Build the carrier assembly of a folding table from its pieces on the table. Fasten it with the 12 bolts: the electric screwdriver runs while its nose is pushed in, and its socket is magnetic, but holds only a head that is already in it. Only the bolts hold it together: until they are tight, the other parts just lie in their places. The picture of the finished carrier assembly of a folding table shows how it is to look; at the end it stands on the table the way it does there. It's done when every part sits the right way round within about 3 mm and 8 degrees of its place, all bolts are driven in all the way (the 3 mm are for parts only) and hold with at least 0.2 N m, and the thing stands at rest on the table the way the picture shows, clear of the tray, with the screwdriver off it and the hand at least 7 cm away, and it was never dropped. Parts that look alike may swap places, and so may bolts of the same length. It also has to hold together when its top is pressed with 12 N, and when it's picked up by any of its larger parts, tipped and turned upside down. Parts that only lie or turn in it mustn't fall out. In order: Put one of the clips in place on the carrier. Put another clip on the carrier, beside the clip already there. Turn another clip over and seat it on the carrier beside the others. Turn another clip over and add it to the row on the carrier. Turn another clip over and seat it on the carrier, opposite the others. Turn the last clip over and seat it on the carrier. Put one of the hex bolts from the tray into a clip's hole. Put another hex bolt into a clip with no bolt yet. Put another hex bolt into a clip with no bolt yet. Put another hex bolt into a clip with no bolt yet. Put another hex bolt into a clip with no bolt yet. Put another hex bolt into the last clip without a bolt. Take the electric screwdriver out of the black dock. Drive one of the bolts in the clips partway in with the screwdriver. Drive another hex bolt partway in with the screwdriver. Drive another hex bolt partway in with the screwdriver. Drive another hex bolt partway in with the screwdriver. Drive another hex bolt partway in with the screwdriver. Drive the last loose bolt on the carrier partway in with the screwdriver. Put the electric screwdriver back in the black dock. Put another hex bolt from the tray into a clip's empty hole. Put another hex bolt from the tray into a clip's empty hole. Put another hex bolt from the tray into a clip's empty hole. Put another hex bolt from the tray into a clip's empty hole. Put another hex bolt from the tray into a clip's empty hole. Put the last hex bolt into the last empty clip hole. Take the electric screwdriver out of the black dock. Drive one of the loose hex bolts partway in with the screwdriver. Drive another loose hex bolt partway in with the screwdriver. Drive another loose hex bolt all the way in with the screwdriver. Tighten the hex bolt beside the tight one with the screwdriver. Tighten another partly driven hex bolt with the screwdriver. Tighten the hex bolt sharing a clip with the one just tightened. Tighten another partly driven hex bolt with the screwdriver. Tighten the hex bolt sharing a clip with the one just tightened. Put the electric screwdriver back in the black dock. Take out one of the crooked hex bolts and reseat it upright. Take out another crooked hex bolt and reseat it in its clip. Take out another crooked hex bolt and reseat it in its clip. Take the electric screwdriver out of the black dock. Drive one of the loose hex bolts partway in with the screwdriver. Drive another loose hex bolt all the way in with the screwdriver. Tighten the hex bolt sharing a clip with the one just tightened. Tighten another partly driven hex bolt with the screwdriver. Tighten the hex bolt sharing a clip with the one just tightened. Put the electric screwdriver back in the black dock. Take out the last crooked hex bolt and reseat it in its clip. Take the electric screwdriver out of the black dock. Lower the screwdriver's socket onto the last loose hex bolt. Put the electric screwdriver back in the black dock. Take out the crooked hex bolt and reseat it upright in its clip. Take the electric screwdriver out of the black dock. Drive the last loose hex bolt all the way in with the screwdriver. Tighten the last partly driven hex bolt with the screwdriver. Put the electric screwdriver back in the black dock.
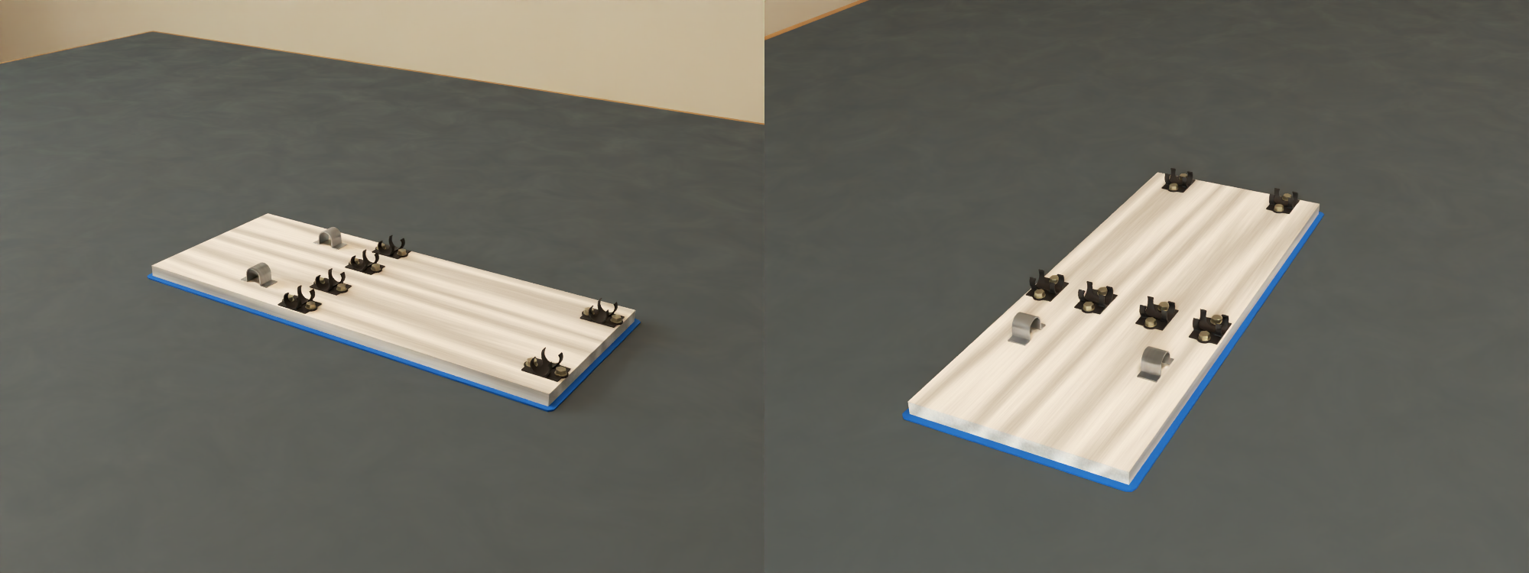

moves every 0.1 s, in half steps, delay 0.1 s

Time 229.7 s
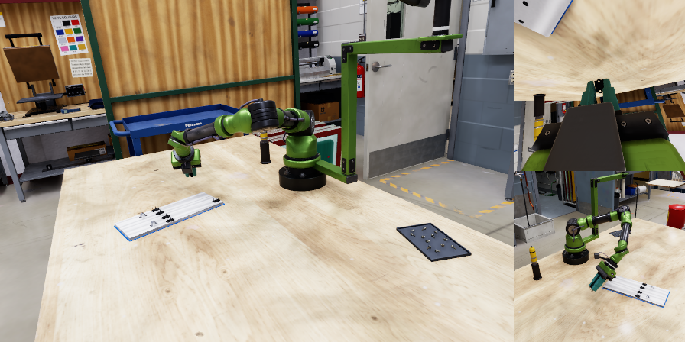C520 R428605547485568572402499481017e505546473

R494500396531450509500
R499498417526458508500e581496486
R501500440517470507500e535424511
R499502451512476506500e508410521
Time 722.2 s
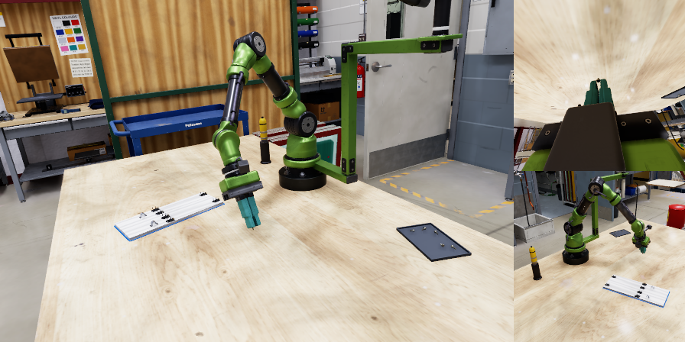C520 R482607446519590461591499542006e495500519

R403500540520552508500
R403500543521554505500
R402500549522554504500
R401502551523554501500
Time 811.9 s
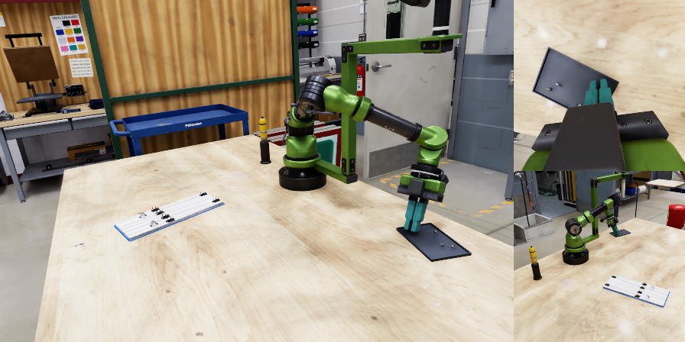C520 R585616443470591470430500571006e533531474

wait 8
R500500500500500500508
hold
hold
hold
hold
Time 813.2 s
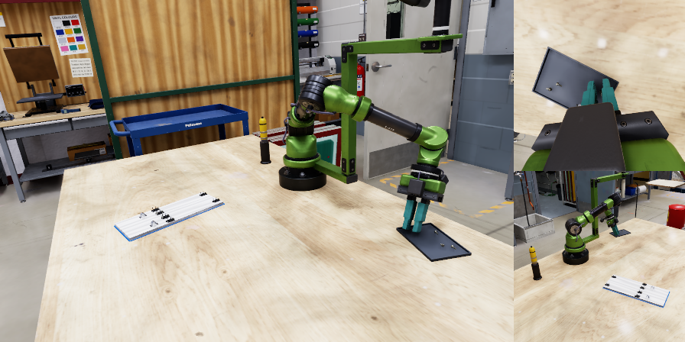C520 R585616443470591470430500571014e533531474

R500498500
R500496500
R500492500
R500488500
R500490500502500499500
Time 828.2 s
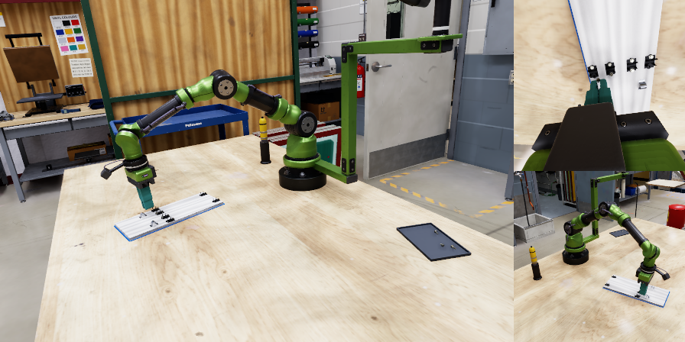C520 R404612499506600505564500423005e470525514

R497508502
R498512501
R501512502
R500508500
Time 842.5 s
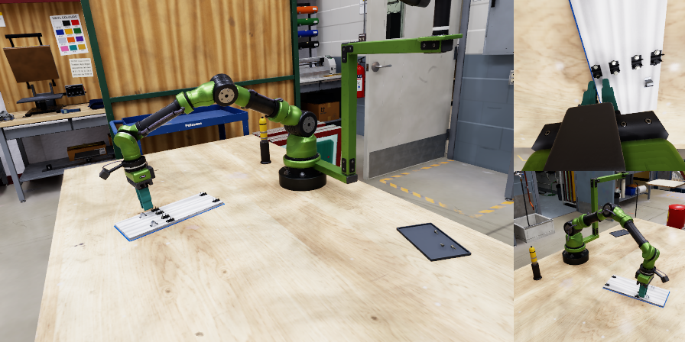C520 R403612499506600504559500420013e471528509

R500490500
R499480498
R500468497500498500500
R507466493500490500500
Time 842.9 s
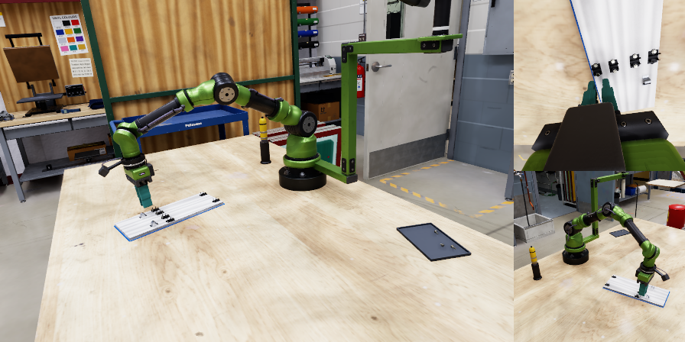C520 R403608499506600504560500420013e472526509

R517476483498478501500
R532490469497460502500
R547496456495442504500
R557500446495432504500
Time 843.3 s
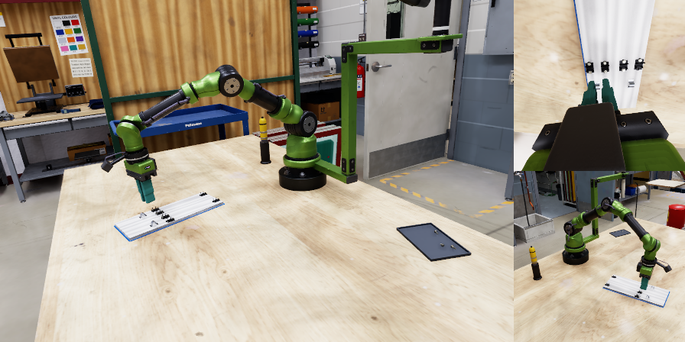C520 R409605492503600503580500440013e478520508

R562502445495426504500
R565502446494424502500
R566500448493424500500
R567500449493424500500
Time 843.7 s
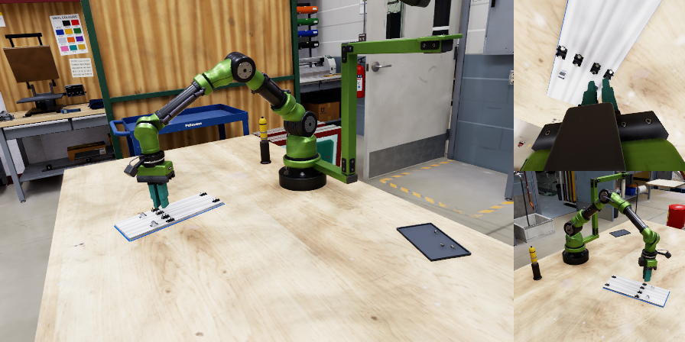C520 R423605481500600500600500491013e486512508

R565502450494422499500
R566502452493422497500
R566500455493424497500
R564500456495424496500
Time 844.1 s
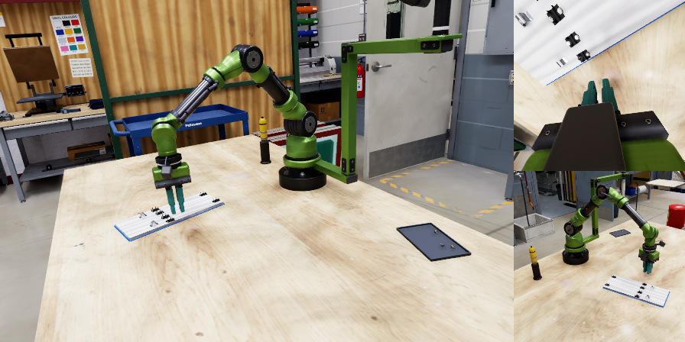C520 R437605471502600495588500547013e491507510

R566502458494424495500
R563502462495424494500
R563502464495424494500
R563502464498422494500
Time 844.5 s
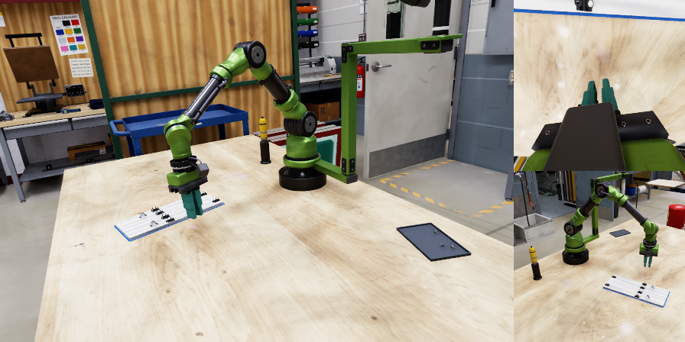C520 R451606462509599495549500587013e492506510

R560502467498424494500
R561502468499424491500
R559500469500424493500
R559500469500422493500
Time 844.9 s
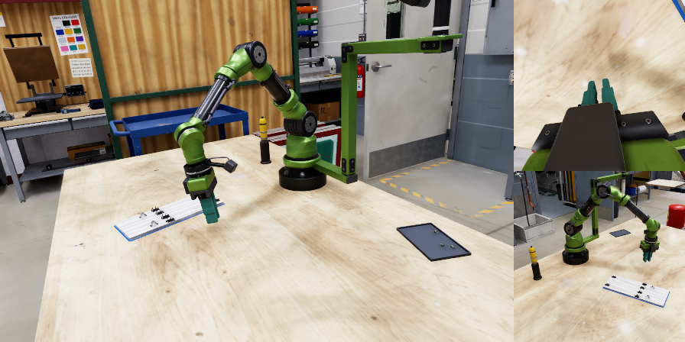C520 R464606455515599501494500600013e493507508

R559502472501422492500
R558502475503424493500
R558502475504424495500
R557502473504422495500
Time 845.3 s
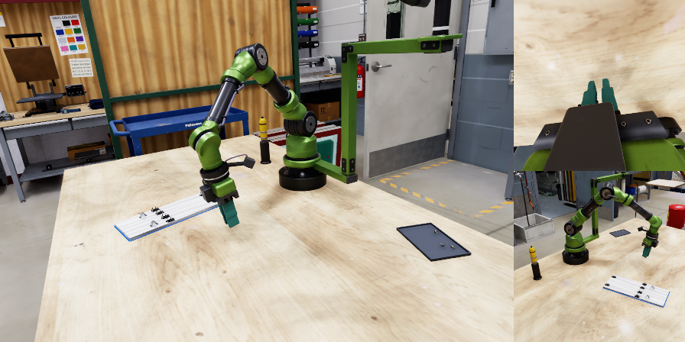C520 R477606449516598512440500580013e494509503

R556500475505422494500
R557500476506424495500
R558502478506424498500
R558502478506424498500
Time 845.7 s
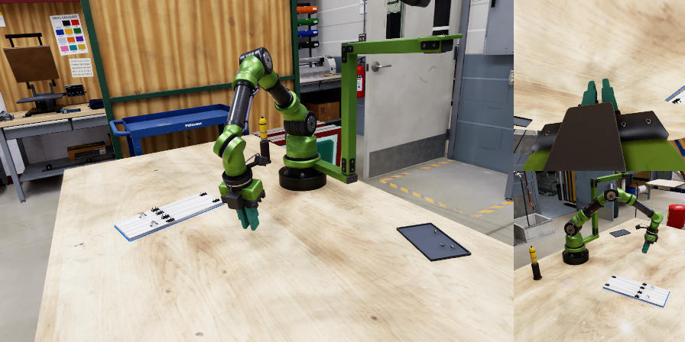C520 R489606444509597524406500535013e498512497

R558500478506424498500
R558500478507424500500e526512474
R558502478508422501500
R559502479507422503500
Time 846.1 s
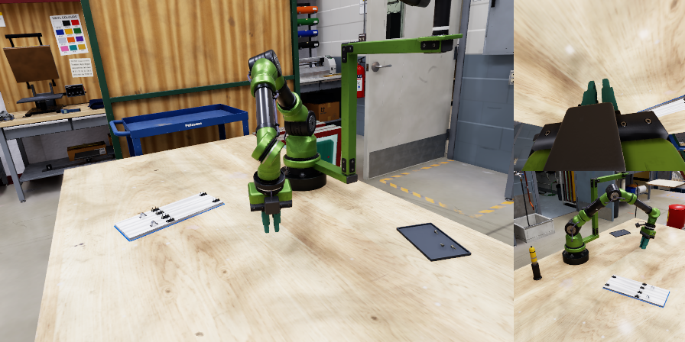C520 R501607439493595530402500478013e504515491

R560502481507424503500
R560502481505424504500
R564502479505424504500
R565500480504424505500
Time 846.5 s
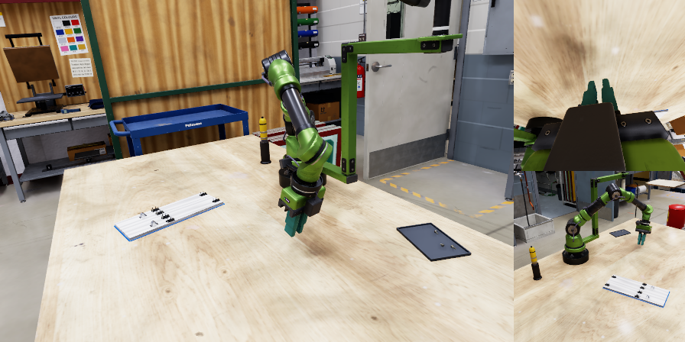C520 R515607435475594524430500429013e513515487

R564502483504424505500
R567502484502424506500
R568502485503424508500
R569502487503424508500e522496499
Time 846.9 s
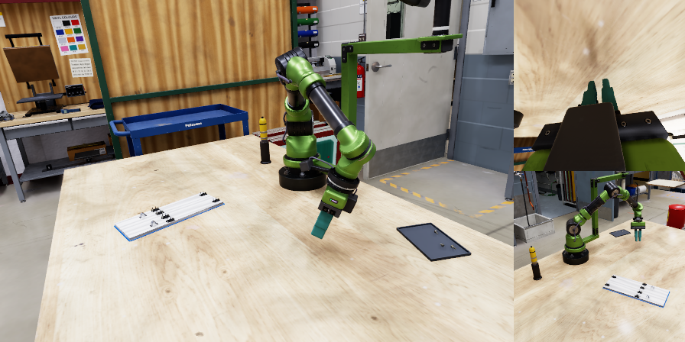C520 R529608432461592508480500402013e522514486

R572502487500424507500e510500500
R573502489499424506500e502500499
R576500489499422506500
R576502492496424505500e503500500
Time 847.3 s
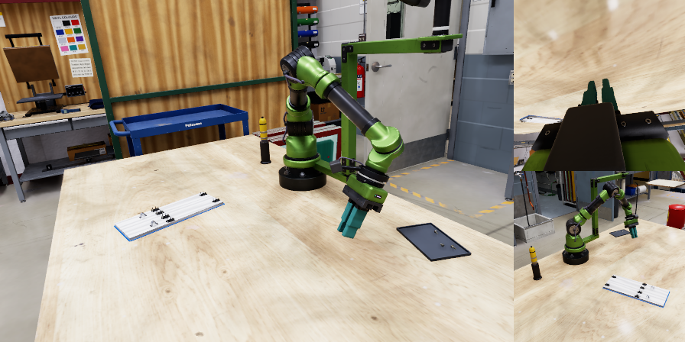C520 R545608429459590484536501407013e524513486

R579502493496424505500
R577502494496424505500e503498500
R581500496494422505500
R582502497494424502500
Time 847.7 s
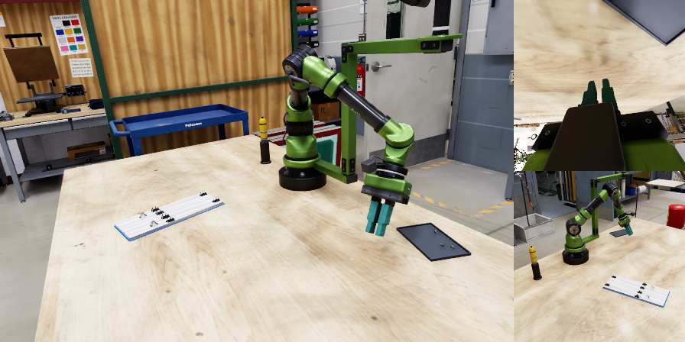C520 R561608428471587460581500442013e526513486

R584502501494424502500
R584502503494424502500
R584502503493424500500e492506496
R582502505493424500500
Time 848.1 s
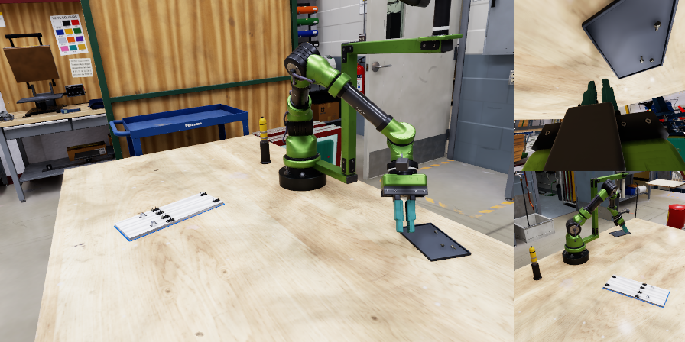C520 R580609428497585447600500495013e526513487

R579502507494426499500
R571502506496434498500
R555504505496448498500
R537508503496466498500
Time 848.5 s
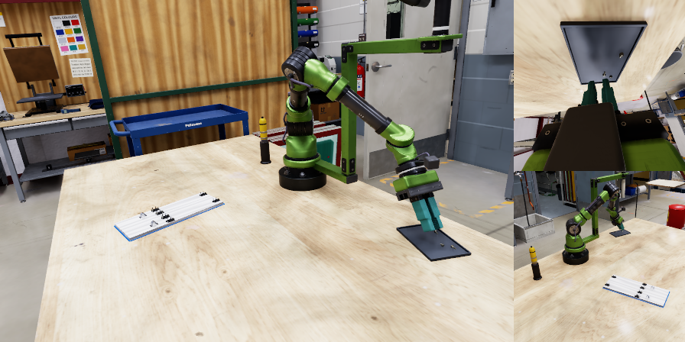C520 R595609430523583449591500542013e524515485

R518514502499482498500
R506518501
R500514500
R500508500
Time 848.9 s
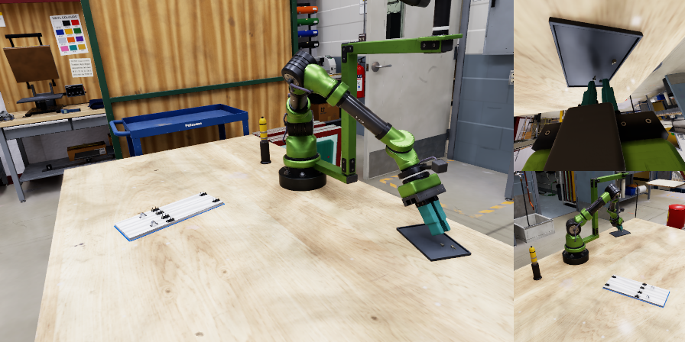C520 R597612430528582450587500549013e524517483

hold
hold
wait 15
R502500499
R504500495
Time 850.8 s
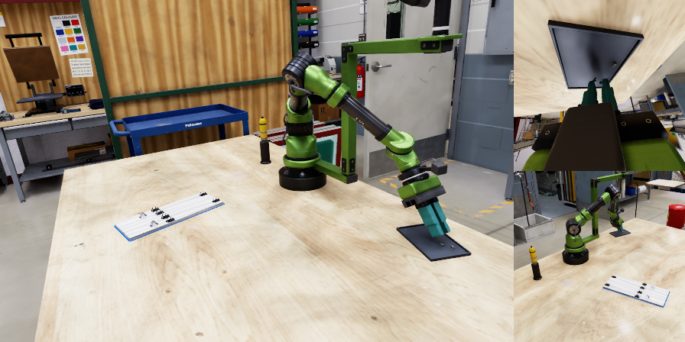C520 R597613430528582450587500549013e524518483

R508502487
R512502479
R517502473499498498500
R519504472
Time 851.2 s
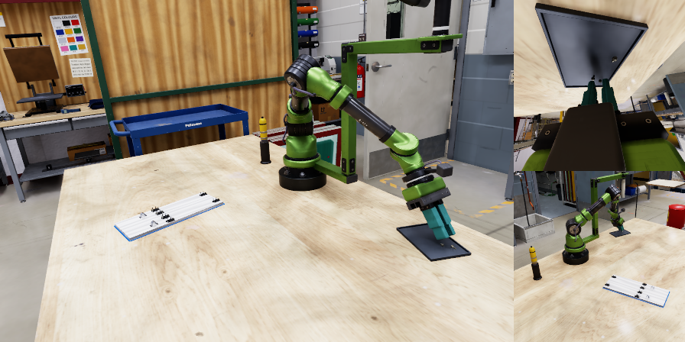C520 R600613426528582450587500549013e526520481

R516504474500500500500
R510502480
R505504489
R502506496
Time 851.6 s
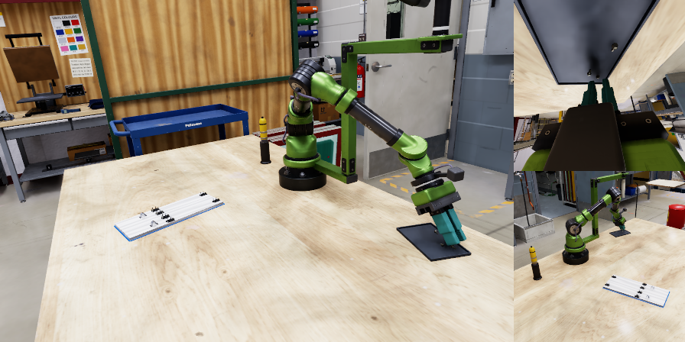C520 R602614422528582450587500549013e528523479

R502508499
R500508500
R500506500
R501504502
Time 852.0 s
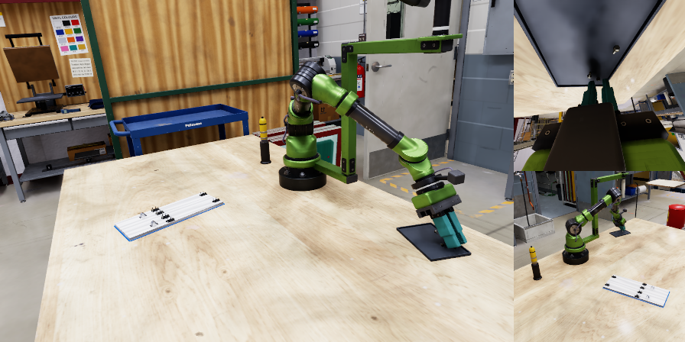C520 R602615422528582450587500549013e529524478

hold
R500502500
hold
hold
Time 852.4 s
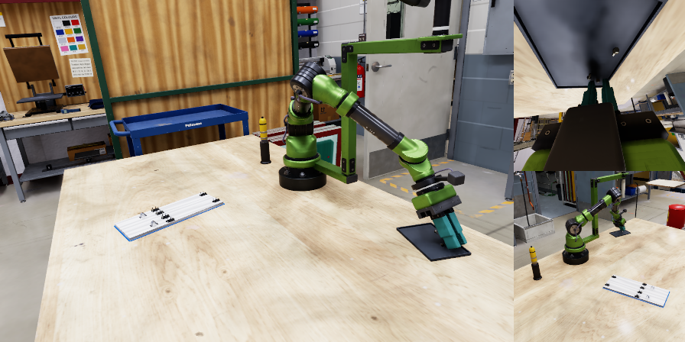C520 R602616422528582450587500549013e529524478

Re535470521
hold
hold
hold
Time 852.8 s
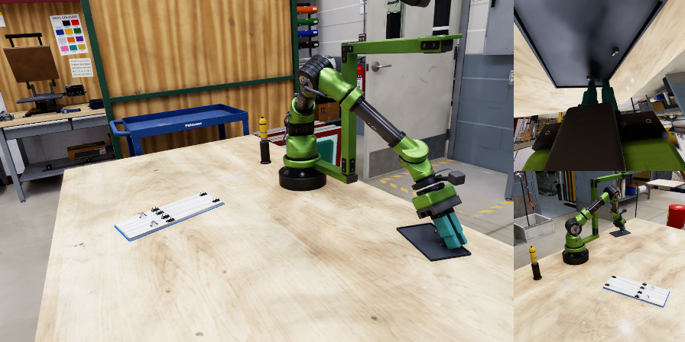C520 R602616422528582450587500549013e533520481

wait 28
R500500500500500500495
hold
hold
hold
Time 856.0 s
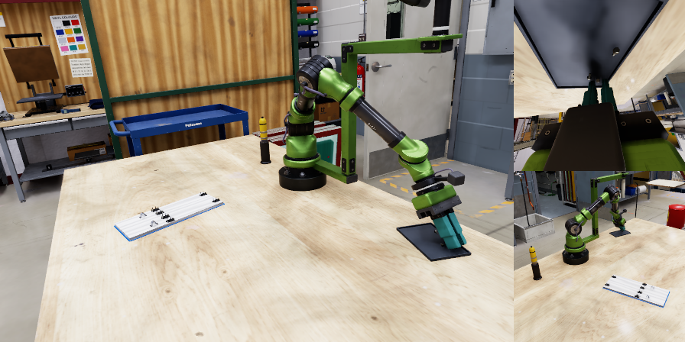C520 R602616422528582450587500549007e533520481

R500500500500500500497
hold
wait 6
R500498500
R500496500e493502497
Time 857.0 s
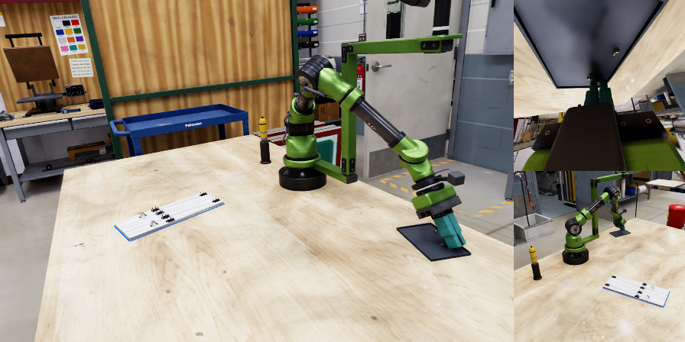C520 R602616422528582450587500549006e533520481

R500492500
R500486500e487500499
R500484500501502502500e486502498
R498492501504510502500e491508494
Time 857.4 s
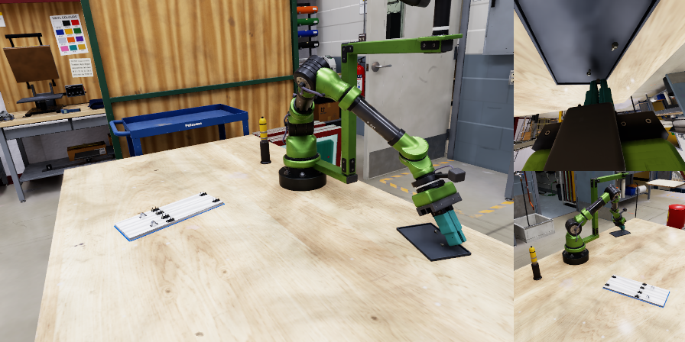C520 R602613422528582450587500549006e531520480

R497498502510526503500e499518488
R491500501517548507500e508536477
R488504504527568507500e515554469
R486504508535582504500e520568466
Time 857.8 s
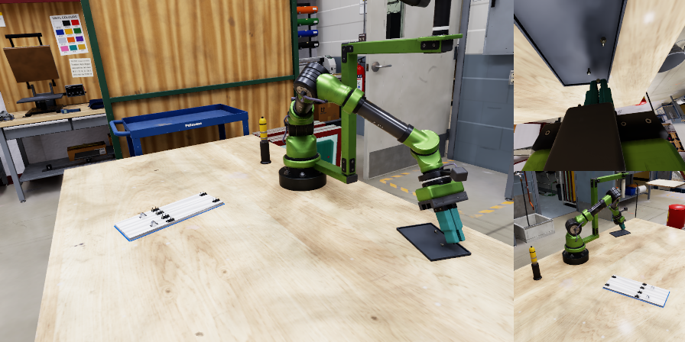C520 R601613422509589455598499518006e532527476

R483504510537590500500e521572468
R481506511535592494500e514572472
R483506515532592489500e506562478
R482504516525594487500
